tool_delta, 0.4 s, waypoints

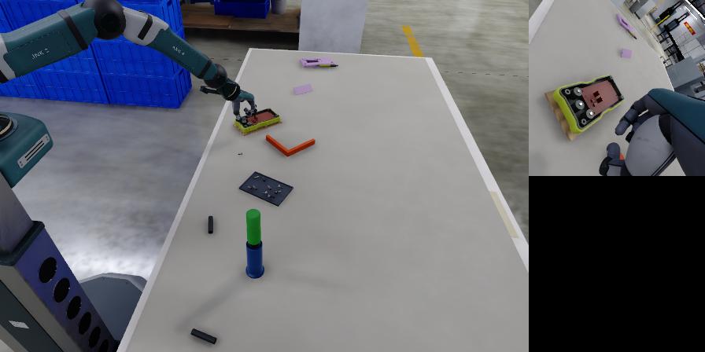R -65 706 1112, 12 99 -11, 66 0 75, 6, tips 17 32 106, 18 63 108, 6 43 74. Base. Camera 1551, 0 66 75, 100 0 0

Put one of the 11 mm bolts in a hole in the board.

R501501501500500500499t500500500i500500500m500500500 B422500500
